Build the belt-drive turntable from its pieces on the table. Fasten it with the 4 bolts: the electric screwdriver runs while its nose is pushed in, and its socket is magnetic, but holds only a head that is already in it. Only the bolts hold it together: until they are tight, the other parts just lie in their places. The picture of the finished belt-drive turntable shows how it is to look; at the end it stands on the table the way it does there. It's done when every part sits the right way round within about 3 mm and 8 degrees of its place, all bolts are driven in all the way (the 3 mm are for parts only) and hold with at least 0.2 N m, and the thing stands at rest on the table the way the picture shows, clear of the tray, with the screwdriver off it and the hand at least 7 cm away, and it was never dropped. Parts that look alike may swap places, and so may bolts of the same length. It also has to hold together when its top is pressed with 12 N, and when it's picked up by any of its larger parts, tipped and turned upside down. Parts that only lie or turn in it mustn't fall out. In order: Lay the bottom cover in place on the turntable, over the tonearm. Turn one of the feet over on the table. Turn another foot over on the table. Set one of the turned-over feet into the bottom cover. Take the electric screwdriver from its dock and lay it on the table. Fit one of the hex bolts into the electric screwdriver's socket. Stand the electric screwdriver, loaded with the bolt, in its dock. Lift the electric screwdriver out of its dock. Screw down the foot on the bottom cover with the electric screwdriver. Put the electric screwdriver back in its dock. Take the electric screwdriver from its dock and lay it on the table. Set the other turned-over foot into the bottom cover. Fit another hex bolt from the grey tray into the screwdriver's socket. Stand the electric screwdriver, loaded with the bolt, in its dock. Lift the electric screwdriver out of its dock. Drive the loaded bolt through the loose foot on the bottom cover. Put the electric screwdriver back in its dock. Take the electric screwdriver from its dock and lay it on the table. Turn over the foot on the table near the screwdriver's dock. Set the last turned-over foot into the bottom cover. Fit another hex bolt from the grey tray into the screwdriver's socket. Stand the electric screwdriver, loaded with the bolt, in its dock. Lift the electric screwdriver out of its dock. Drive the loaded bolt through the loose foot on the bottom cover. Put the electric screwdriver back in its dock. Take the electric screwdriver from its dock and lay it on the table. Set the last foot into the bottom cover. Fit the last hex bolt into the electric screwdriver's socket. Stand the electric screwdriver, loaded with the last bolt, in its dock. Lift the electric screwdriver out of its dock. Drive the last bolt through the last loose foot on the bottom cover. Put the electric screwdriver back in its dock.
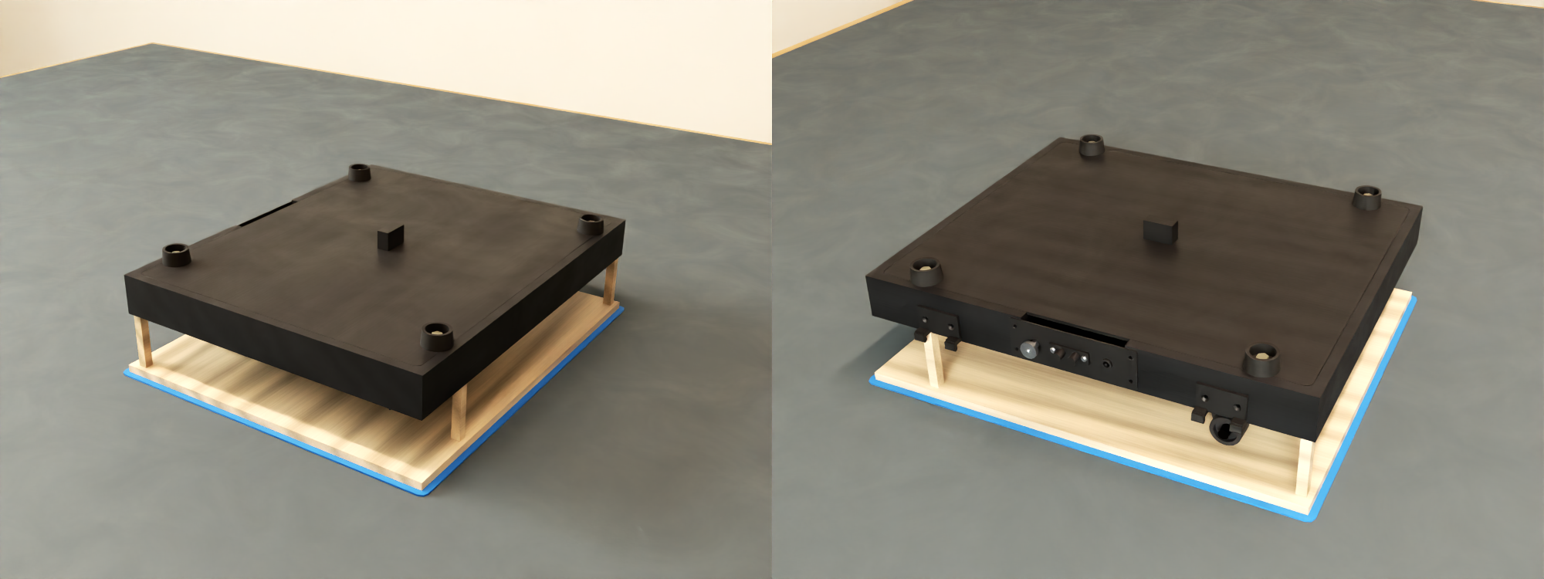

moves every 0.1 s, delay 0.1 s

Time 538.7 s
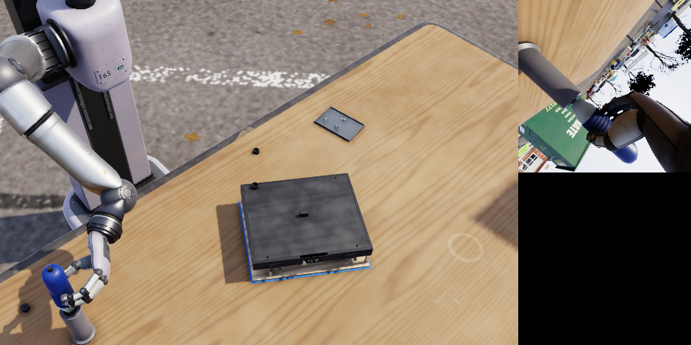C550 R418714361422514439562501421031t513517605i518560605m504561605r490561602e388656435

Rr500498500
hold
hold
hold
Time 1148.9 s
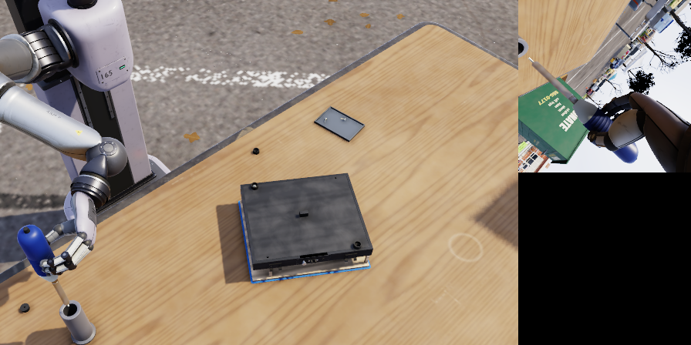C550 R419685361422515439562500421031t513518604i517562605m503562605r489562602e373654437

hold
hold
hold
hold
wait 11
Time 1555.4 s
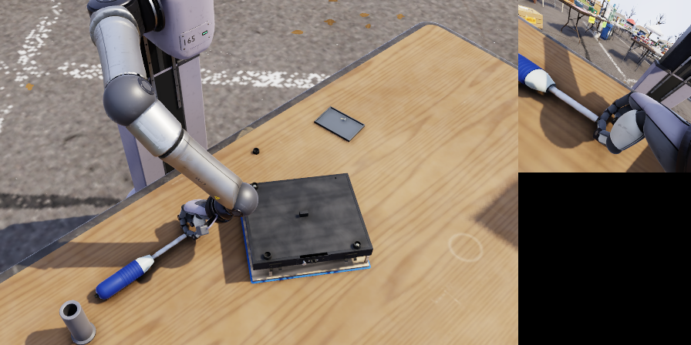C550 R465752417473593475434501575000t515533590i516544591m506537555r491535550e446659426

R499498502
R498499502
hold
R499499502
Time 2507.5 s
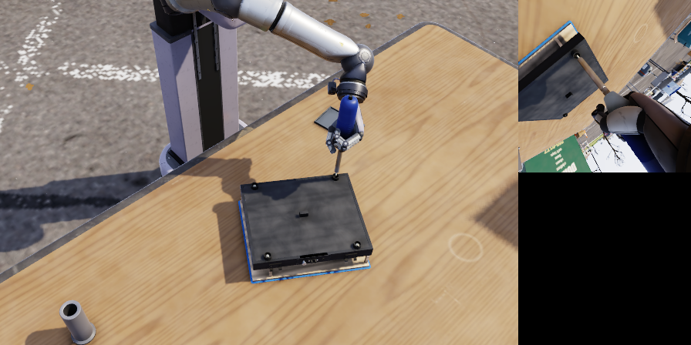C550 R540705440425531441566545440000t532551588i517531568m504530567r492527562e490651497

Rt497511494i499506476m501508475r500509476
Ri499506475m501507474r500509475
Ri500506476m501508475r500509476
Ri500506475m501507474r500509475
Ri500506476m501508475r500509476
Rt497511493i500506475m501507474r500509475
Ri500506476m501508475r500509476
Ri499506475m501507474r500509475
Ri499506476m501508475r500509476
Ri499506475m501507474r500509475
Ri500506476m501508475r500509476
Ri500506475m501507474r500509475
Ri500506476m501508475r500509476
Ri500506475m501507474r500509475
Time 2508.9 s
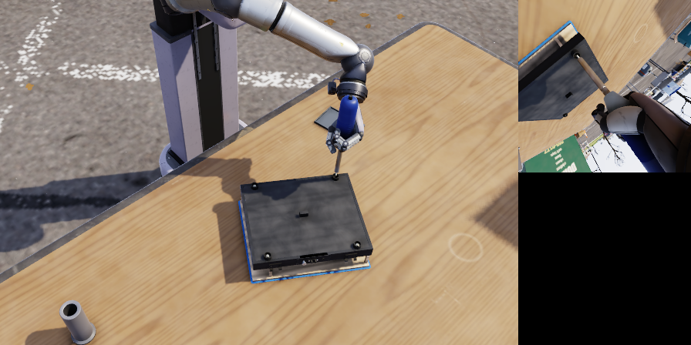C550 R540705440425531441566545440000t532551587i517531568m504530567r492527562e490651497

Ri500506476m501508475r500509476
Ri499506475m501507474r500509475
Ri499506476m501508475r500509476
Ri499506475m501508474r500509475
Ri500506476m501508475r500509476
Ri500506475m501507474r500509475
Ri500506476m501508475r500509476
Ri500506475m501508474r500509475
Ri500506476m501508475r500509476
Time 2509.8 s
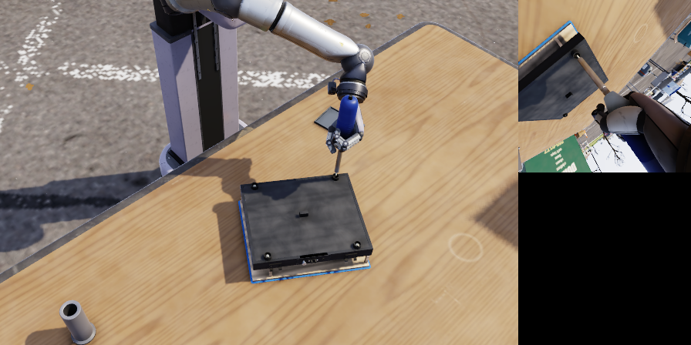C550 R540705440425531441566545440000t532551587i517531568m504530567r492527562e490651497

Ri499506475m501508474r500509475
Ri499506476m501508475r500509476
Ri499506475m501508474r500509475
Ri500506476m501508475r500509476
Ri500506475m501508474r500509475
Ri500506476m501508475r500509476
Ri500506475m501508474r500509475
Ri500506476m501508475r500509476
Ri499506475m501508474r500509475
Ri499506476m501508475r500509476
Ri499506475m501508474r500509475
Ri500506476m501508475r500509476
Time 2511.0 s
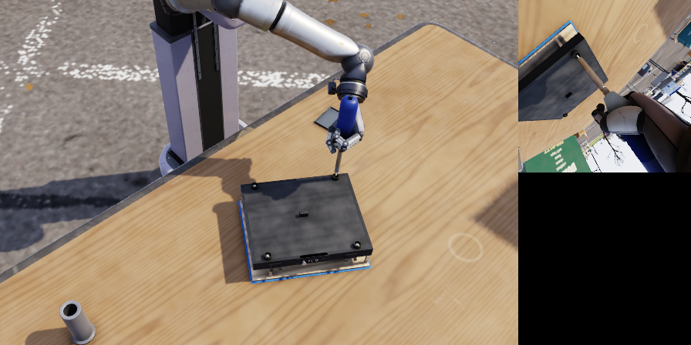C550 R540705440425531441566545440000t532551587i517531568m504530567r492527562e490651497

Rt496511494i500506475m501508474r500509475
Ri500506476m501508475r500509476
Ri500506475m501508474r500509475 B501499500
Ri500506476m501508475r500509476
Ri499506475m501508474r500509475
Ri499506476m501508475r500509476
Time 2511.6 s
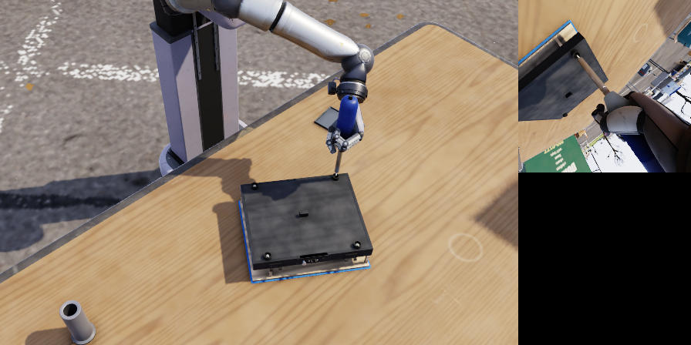C550 R540705439425531441566545440000t532551587i517531568m504530567r492527562e490651496

Ri499506475m501508474r500509475
Rt497511494i500506476m501508475r500509476
Ri500506475m501508474r500509475
Ri500506476m501508475r500509476
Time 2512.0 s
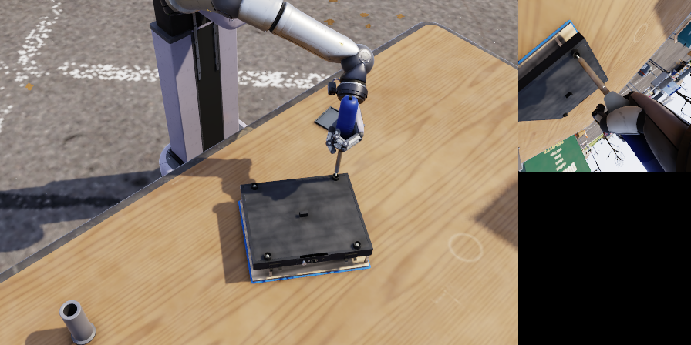C550 R540705440425531441566545440000t532551588i517531568m504530567r492527562e490651496

Rt496511494i500506475m502508474r500509475
Ri500506476m501508475r500509476
Rt497511493i499506475m501508474r500509475
Ri499506476m501508475r500509476
Rt496511494i499506475m501508474r500509475
Rt496511494i500506476m501508475r500509476
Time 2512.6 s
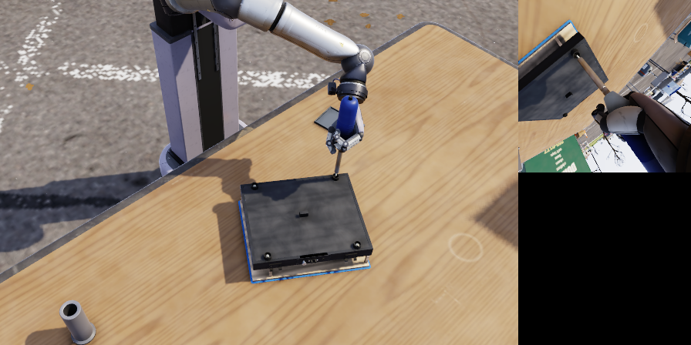C550 R540705440425531441566545440000t532551588i517531568m505530567r492527562e490651496

Ri500506475m501508474r500509475
Rt497511494i500506476m501508475r500509476
Ri500506475m501508474r500509475
Ri500506476m501508475r500509476
Ri499506475m501508474r500509475
Rt496511493i499506476m501508475r500509476
R500501502i499506475m501508474r500509475
R500504502t497511493i500506476m501508475r500509476
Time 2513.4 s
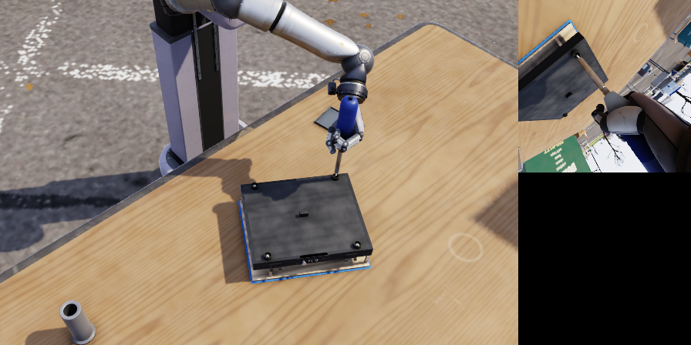C550 R540705440425531441566545440000t532551587i516531568m505530567r492527562e490651496

R500507502i500506475m501508474r500509475e500509500
R500509501i500506476m501508475r500509476
R500509501i500506475m501508474r501509475
R500506501i500506476m501508475r500509476e499510500
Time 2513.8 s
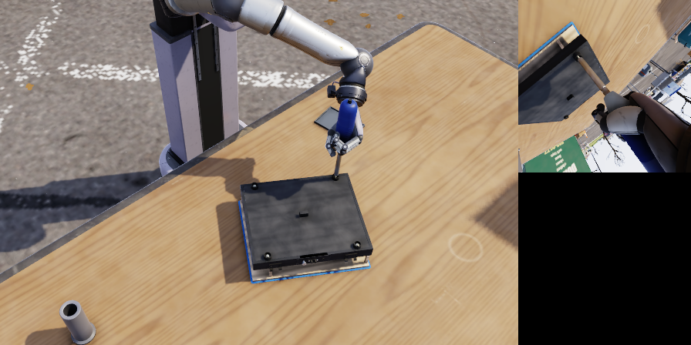C550 R540708440425531441566545440000t532551587i517531568m505530567r492527562e490653496

Ri500506475m501508474r500509475
R500498502i500506476m501508475r500509476e500500500
Ri499506475m501508474r500509475
Ri499506476m501508475r500510476
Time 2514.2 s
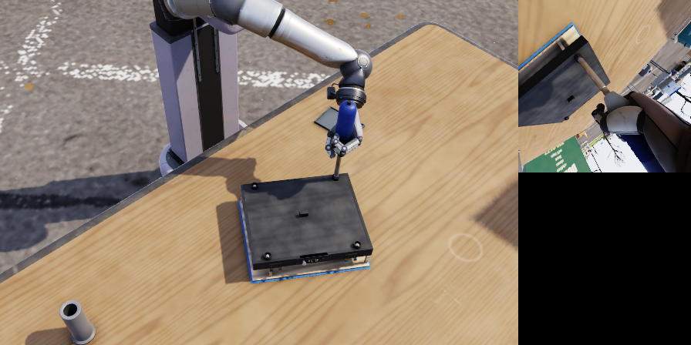C550 R540709440426531441566545440000t532551587i517531568m505530567r492527562e490654496

Ri499506475m501508474r500509475
Ri500506476m501508475r500510476
Ri500506475m501508474r500509475
Ri500506476m501508475r500510476
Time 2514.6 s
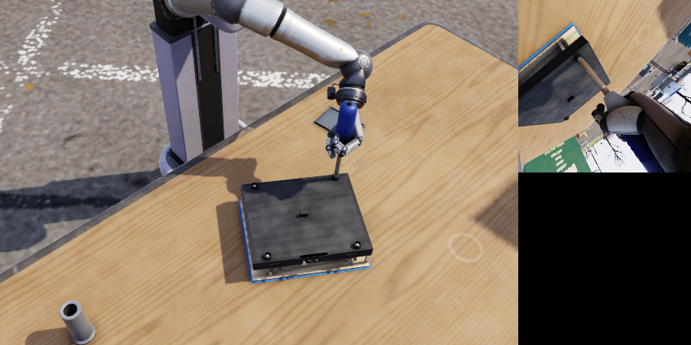C550 R540708440425531441566545440000t532551587i517531568m505530567r492527562e490654496

Ri500506475m501508474r500509475
Ri500506476m501508475r500510476
Ri499506475m501508474r500509475
Ri499506476m501508475r500510476
Ri499506475m501508474r500509475
Ri500506476m501508475r500510476
Ri500506475m501508474r500509475
Ri500506476m501508475r500510476
Ri500506475m501508474r500509475
Ri500506476m501508475r500510476
Ri499506475m501508474r500509475
Ri499506476m501508475r500510476
Ri499506475m501508474r500509475
Ri500506476m501508475r500510476
Ri500506475m501508474r500509475
Ri500506476m501508475r500510476
Ri500506475m501508474r500509475
Ri500506476m501508475r500510476
Ri499506475m501508474r500509475
Ri499506476m500508475r500510476
Ri499506475m500508474r500509475
Ri500506476m501508475r500510476
Ri500506475m501508474r500509475
Ri500506476m501508475r500510476
Ri500506475r500509475
Ri500506476r500510476
Ri500506475r500509475
Ri500506476m501508474r500510476
Ri499506475m501508475r500509475
Ri499506476r500510476
Ri499506475r500509475
Ri500506476r500510476
Ri500506475m501508474r500509475
Ri500506476m501508475r500510476
Ri500506475r500509475
Ri500506476r500510476
Ri500506475r500509475
Ri500506476m501508474r500510476
Ri499506475m501508475r500509475
Ri499506476r500510476
Ri499506475r500509475
Ri500506476r500510476
Ri500506475m502508474r500509475
Ri500506476m502508475r500510476
Ri500506475r500509475
Ri500506476r500510476
Ri499506475m501508474r500509475
Ri499506476m501508475r500510476
Ri499506475m501508474r500509475
Ri500506476m501508475r500510476
Ri500506475r500509475
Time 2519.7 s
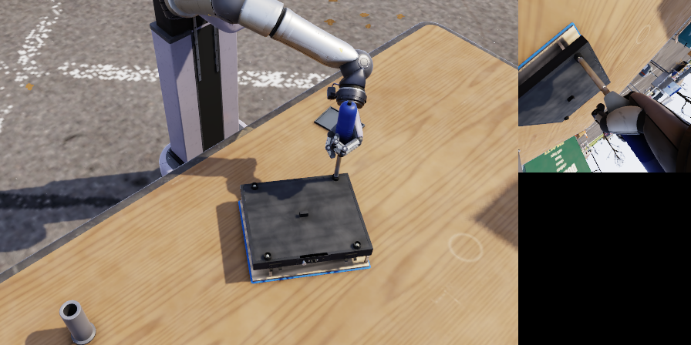C550 R540708440425531441566545440000t532551588i517531567m505529566r492527562e490654496

Ri500506476r500510476
Ri500506475m501508474r500509475
Ri500506476m501508475r500510476
Ri499506475r500509475
Ri499506476r500510476
Ri499506475r500509475
Ri500506476m501508474r500510476
Rt496511494i500506475m501508475r500509475
Ri500506476r500510476
Ri500506475r500509475
Ri500506476r500510476
Ri500506475m501508474r500509475
Ri500506476m501508475r500510476
Ri499506475r500509475
Ri499506476r500510476
Ri499506475r500509475
Ri500506476m500508474r500510476
Ri500506475m500508475r500509475
Ri500506476r500510476
Ri500506475m501508475r500509475
Ri500506476m501508474r500510476
Ri500506475m501508475r500510475
Rt497511494i500506476r500510476
Ri499506475m501508474r500510475
Ri499506476m501508475r500510476
Ri499506475r500510475
Ri500506476m501508474r500510476
Ri500506475m501508475r501510475
Ri500506476r500510476
Ri500506475m501508474r500509475
Ri500506476m501508475r500510476
Ri500506475r500510475
Ri500506476m502508474r500510476
Ri499506475m502508475r500510475
Ri499506476r500510476
Ri499506475m501508474r500510475
Ri500506476m501508475r500510476
Ri500506475r500510475
Ri500506476m501508474r500510476
Ri500506475m501508475r500510475
Ri500506476r500510476
Ri500506475m501508474r500510475
Ri500506476m501508475r500510476
Ri499506475r500509475
Ri499506476m501508474r500510476
Ri499506475m501508475r500509475
Ri500506476r500510476
Ri500506475m501508474r500509475
Ri500506476m501508475r500510476
Ri500506475r500509475
Ri500506476m501508474r500510476
Ri499506475m501508475r500509475
Ri499506476r500510476
Ri499506475m501508474r500509475
Ri500506476m501508475r500510476
Ri500506475r500509475
Ri500506476m501508474r500510476
Ri500506475m501508475r500509475
Ri500506476r500510476
Ri500506475m501508474r500509475
Ri500506476m501508475r500510476
Ri499506475r500509475
Ri499506476m501508474r500510476
Ri499506475m501508475r500509475
Ri500506476r500510476
Ri500506475m501508474r500509475
Ri500506476m501508475r500510476
Ri500506475r500510475
Ri500506476m501508474r500510476
Ri500506475m501508475r500510475
R500499501i500506476r500510476
R499501501i499506475m501508474r500510475
R499502501i499506476m500508475r500510476
R498502501i499506475r500509475
R498503500i500506476m501508474r500510476
R498504500i500506475m501508475r500509475
R499504499i500506476r500510476
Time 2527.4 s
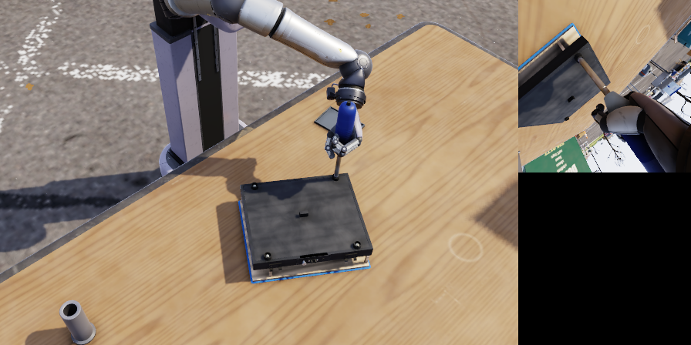C550 R540709440426531441567544440000t532551588i517531567m504529566r492526562e490654496

R500503499i500506475r500510475
R501503499i500506476r500510476
R501503501i500506475r500510475
R500503502i500506476m501508474r500510476
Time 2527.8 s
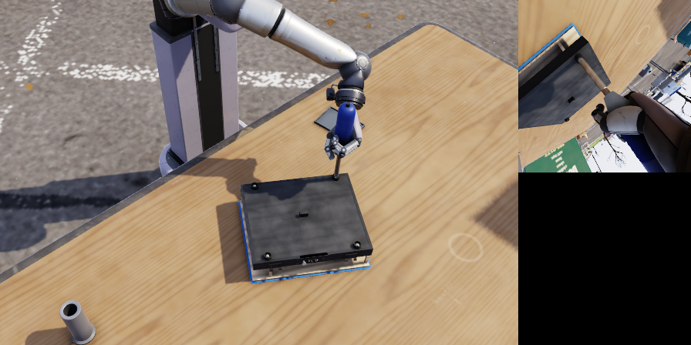C550 R540709439426532441567544440000t532551588i517531567m504529566r492527562e490654496

R499503502i500506475m501508475r500510475
R498503501i500506476m501508474r500510476
R498503500t496511493i500506475m501508475r500510475
R498503499i500506476r500510476
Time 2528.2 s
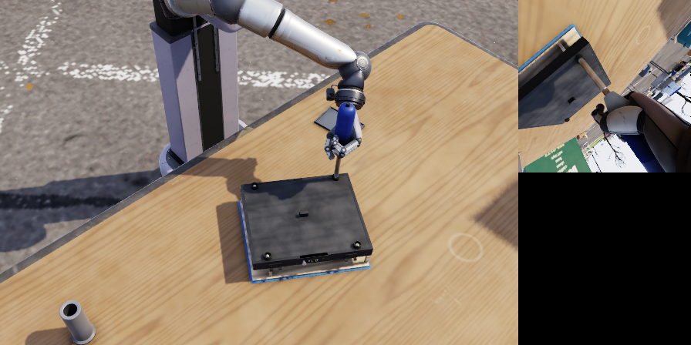C550 R540710440426532441567544440000t532551588i517531567m504529566r492526562e490654496

R499503498i499506475m502508475r500510475
Ri500506476r500510476
R500502500i499506475r500510475
Ri500506476m501508474r500510476
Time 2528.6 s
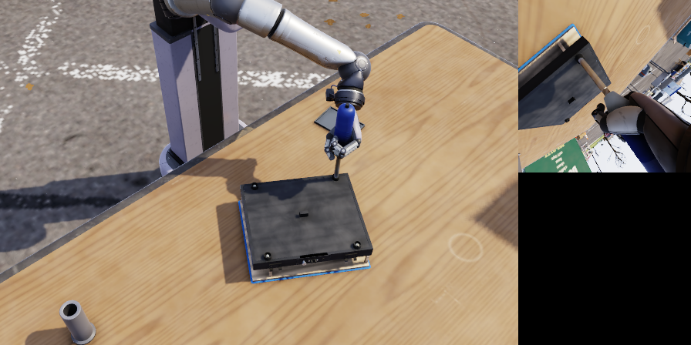C550 R540710439426532441567544440000t532551587i517531567m505529566r492526562e490654496

Rt496511495i500506475m501508475r500510475
Ri500506476r500510476
Ri500506475r500510475
Ri500506476m501508474r500510476
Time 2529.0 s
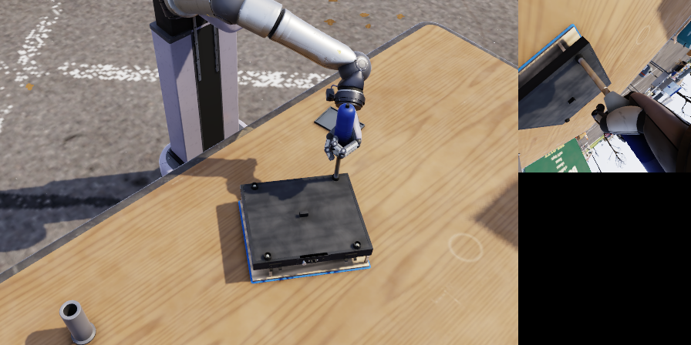C550 R540710439426532441567544440000t532551588i517531567m505529566r492526562e490654496

Ri500506475m501508475r500510475
Ri500506476r500510476
Rt497512493i499506475r500510475
Ri499506476r500510476
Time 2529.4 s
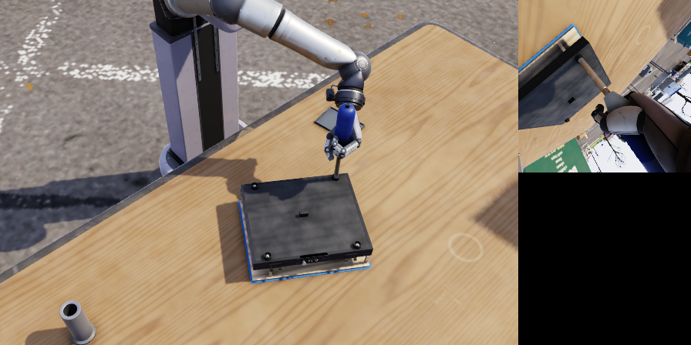C550 R540710439426532441567544440000t532550588i517531567m505529566r492526562e490654496

Ri499506475m501508474r500510475
Ri500506476m501508475r500510476
Rt496512492i500506475r500510475
Ri500506476r500510476
Ri500506475r500510475
Ri500506476m501508474r500510476
Ri500506475m501508475r500510475
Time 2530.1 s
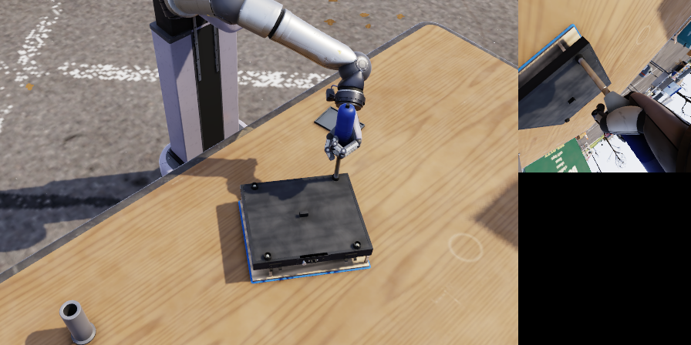C550 R540710439426532441567544440000t532551587i517531567m505529566r492526562e490654496

Ri500506476r500510476
Ri500506475r500510475
Rt497511494i500506476r500510476
Ri500506475m501508474r500510475
Ri500506476m501508475r500510476
Ri499506475r500510475
Ri499506476r500510476
Ri499506475r500510475
Ri500506476m501508474r500510476
Ri500506475m501508475r500510475
Ri500506476r500510476
Ri500506475r501510475
Ri500506476r500510476
Ri500506475r500510475
Ri500506476m501508474r500510476
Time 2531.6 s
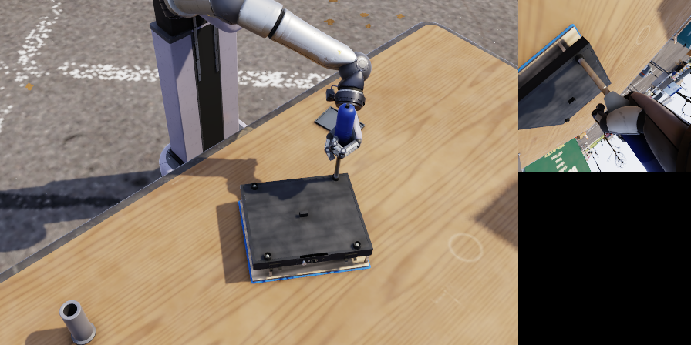C550 R540710439426532441567544440000t532551587i517531567m504529566r492526562e490654496

Ri500506475m501508475r500510475
Ri500506476r500510476
Ri500506475r500510475
Rt496511494i500506476r500510476
Ri499506475r500510475
Ri499506476m501508474r500510476
Ri499506475m501508475r500510475
Ri500506476r500510476
Ri500506475r500510475
Ri500506476r500510476
Ri500506475r500510475
Ri500506476m502508474r500510476
Ri500506475m501508475r500510475
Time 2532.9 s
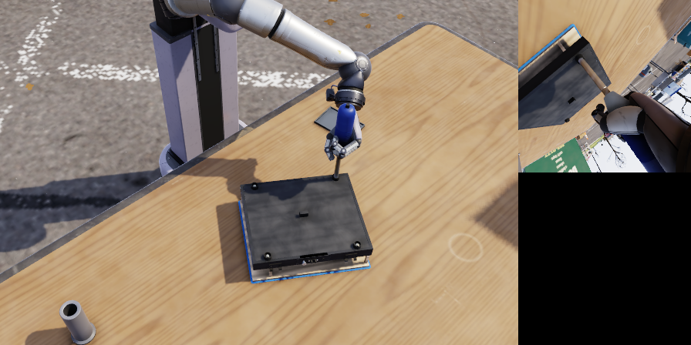C550 R540710439426532441567544440000t532551588i517531567m505529566r492526562e490654496

Ri500506476r500510476
R500502500i500506475r500510475
R499503500i500506476r500510476
R499504500i500506475m501508474r500510475
Ri500506476m501508475r500510476
R499504500i499506475r500510475
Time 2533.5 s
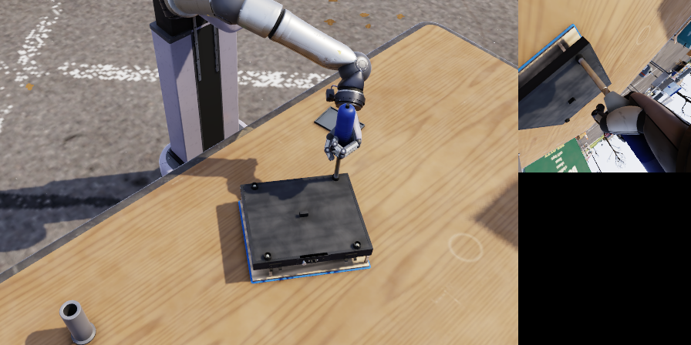C550 R540710439426532441567544440000t532551588i517531567m504529566r492526562e490654496

R499505500i500506476r500510476
R499505500i500506475r500510475
R499505500i500506476r500510476
R499505500t497511494i500506475r500510475
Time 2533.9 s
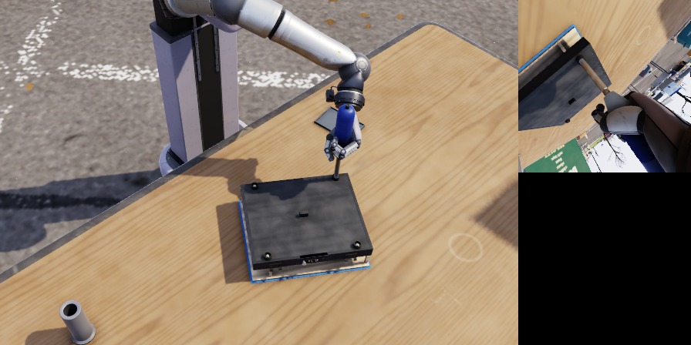C550 R540711439426532441567544440000t532551588i517531567m504529566r492526562e490654496

R498505500i500506476m502508474r500510476
R498505500i499506475m502508475r500510475
R498506499i499506476r500510476
Ri499506475m501508475r500510475
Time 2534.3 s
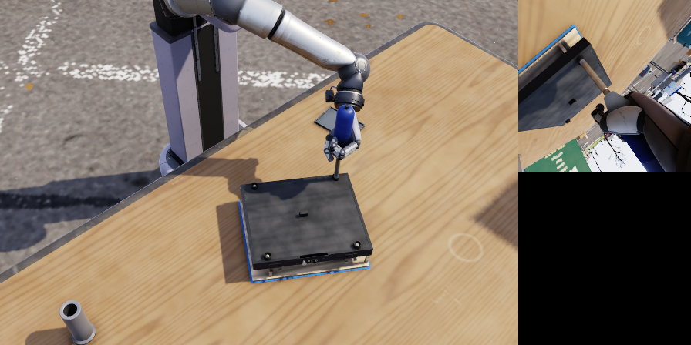C550 R539711439426533441567544440000t532551588i516531567m505529566r492526562e490654496

R499506499i500506476r500510476
Ri500506475r500510475
R499506500i500506476m501508474r500510476
Ri500506475m501508475r500510475
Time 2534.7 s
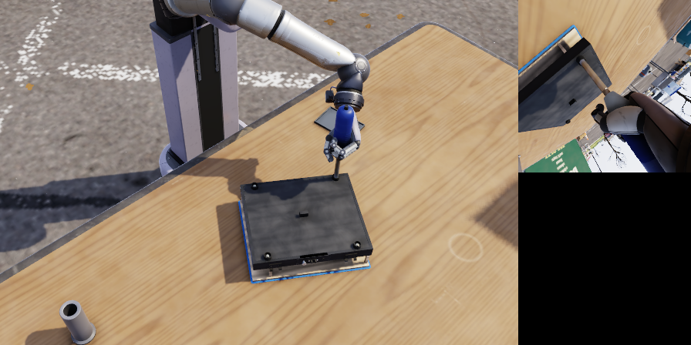C550 R539711439426533441567544440000t532551588i517531567m505529566r492526562e490655496

Ri500506476r500510476
Ri500506475r500510475
Ri500506476r500510476
Rt496511493i500506475r500510475
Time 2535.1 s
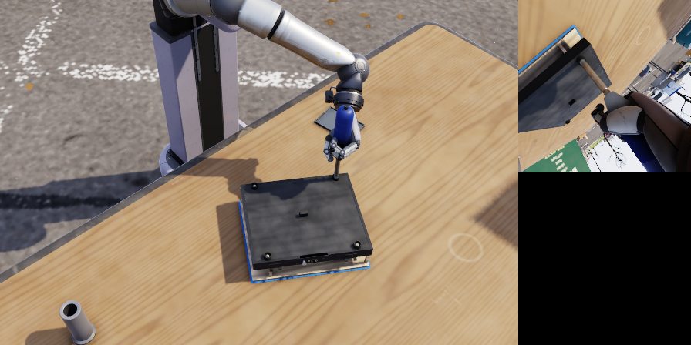C550 R539711439426533441568544440000t532551588i517531567m504529566r492526562e490654496

Ri500506476r500510476
Ri500506475r500510475
Ri500506476r500510476
Ri500506475r500510475
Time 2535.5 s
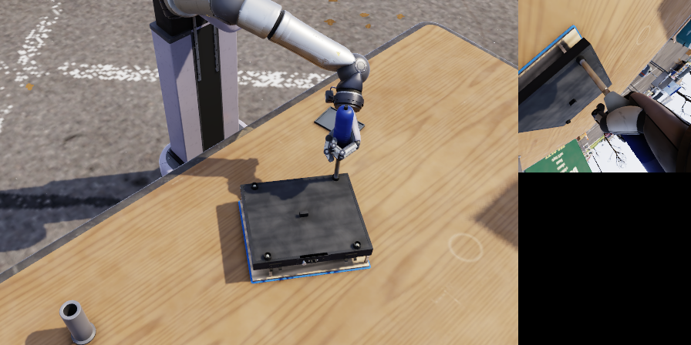C550 R539711439426533441567544440000t532551587i517531567m504529566r492526562e490655496

Ri500506476r500510476
Ri499506475r500510475
Ri500506476r500510476
Ri500506475r500510475
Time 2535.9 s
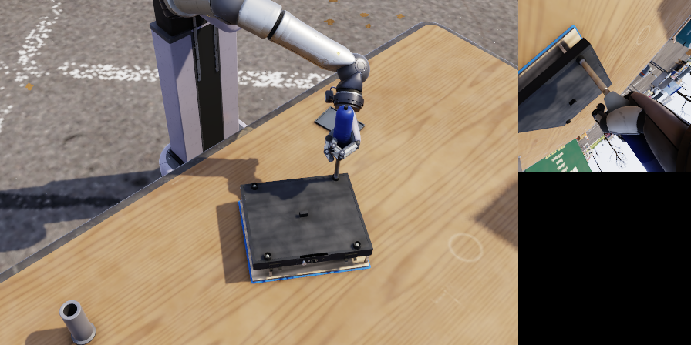C550 R539711439426533441567544440000t532551587i517531567m504529566r492526562e490655496

Ri500506476r500510476
Ri500506475r500510475
Ri500506476r500510476
Ri499506475r500510475
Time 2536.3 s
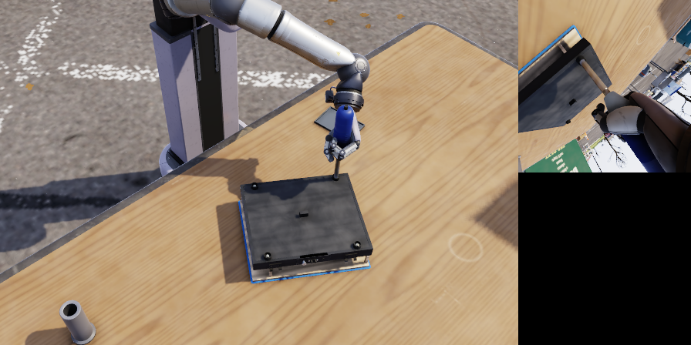C550 R539711439426533441567544440000t532551587i517531567m504529566r492526562e490655496

Ri499506476r500510476
Ri499506475r500510475
Ri500506476r500510476
Ri500506475r500510475
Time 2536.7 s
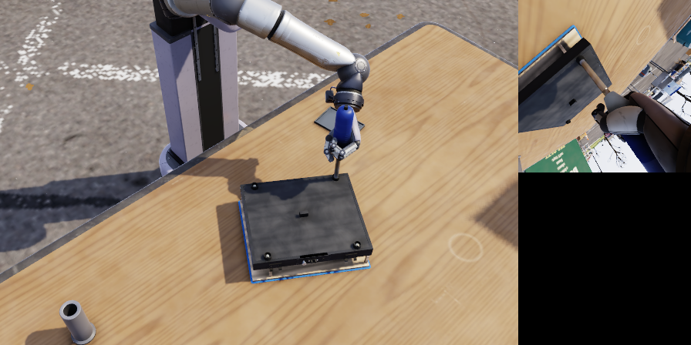C550 R539711439426533441567544440000t532551587i516531567m504529566r492526562e490655496

Ri500506476r500510476
Ri500506475r500510475
Ri500506476r500510476
Ri500506475r500510475
